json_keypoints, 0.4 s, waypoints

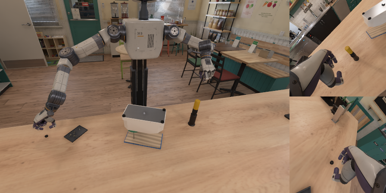R 474 -678 55, 0 0 -100, 5 -100 0, 17, tips 17 24 106, 17 69 108, 7 43 74, -10 40 66, -21 39 60. L 470 299 272, 1 0 -100, -98 18 -1, 18, tips 17 -24 107, 17 -70 108, 6 -43 74, -10 -40 66, -21 -39 59. Base. Camera 1192 -284 687, -81 22 -55, 25 97 2
{"right": {"points": [474.7, -678.4, 174.7, 473.1, -659.9, 54.7, 475.1, -697.0, 54.7], "thumb": [16.7, 24.2, 106.0], "index": [17.1, 69.3, 107.5], "middle": [6.6, 43.5, 73.9], "ring": [-10.1, 39.9, 66.3], "little": [-21.3, 39.0, 59.6]}, "left": {"points": [469.0, 298.6, 392.2, 451.5, 302.3, 272.0, 488.5, 295.6, 272.3], "thumb": [16.7, -24.0, 106.6], "index": [17.4, -69.7, 107.6], "middle": [5.8, -43.4, 74.2], "ring": [-10.1, -40.2, 66.0], "little": [-21.2, -39.1, 59.4]}, "base": [0.0, 0.0, 0.000]}

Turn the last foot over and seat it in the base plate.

{"right": {"points": [471.3, -696.5, 134.5, 471.0, -679.3, 14.3, 471.3, -716.3, 14.7], "thumb": [16.6, 24.2, 106.0], "index": [17.1, 69.1, 107.5], "middle": [6.6, 43.4, 73.6], "ring": [-10.1, 39.9, 66.4], "little": [-21.2, 39.0, 59.7]}, "left": {"points": [469.2, 298.8, 392.0, 451.6, 302.5, 271.9, 488.7, 295.7, 272.2], "thumb": [16.9, -23.8, 106.6], "index": [17.4, -69.9, 107.6], "ring": [-10.2, -40.4, 65.5], "little": [-20.7, -38.7, 58.6]}}
